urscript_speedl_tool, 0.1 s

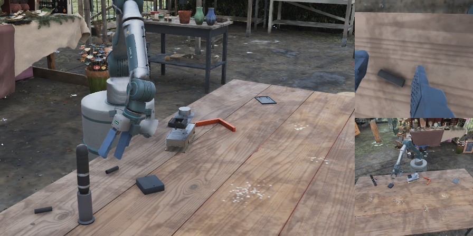R -209 661 1418, -36 93 -10, 60 31 74, 62. Base. Camera 703, 0 34 94, 100 -1 0

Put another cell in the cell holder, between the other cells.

speedl(in_tool([-0.030, -0.022, 0.013, -0.56, -0.17, 0.08]), a=5)
rq_move(80)
set_base([0.000, 0.000, 0.00])
